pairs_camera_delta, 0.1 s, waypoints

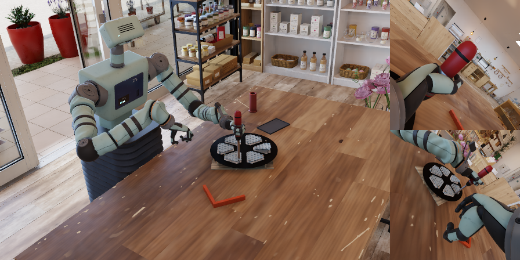R -52 56 1648, 7 87 48, 97 -17 17, 18, tips 14 18 91, 14 60 92, 5 36 62. L 167 20 1630, -19 51 -84, -98 -11 16, 0, tips 29 -53 86, 17 -30 59, 5 -30 58. Base. Camera 1007, -7 -87 -48

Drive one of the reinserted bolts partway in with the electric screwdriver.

R: position x=+0 y=+0 z=+0 rotation rx=+0.0 ry=+0.0 rz=+0.1 grip=-1 thumb thumb_x=+0 thumb_y=+0 thumb_z=+0 index index_x=+0 index_y=+0 index_z=+0 middle middle_x=+0 middle_y=+0 middle_z=-1 | L: position x=+0 y=-2 z=-1 rotation rx=+0.2 ry=+0.5 rz=+0.2 thumb thumb_x=-1 thumb_y=-2 thumb_z=-1 index index_x=+1 index_y=-10 index_z=-12 middle middle_x=+0 middle_y=-10 middle_z=-10 | base forward=+1 left=-1 turn_left=+0.0
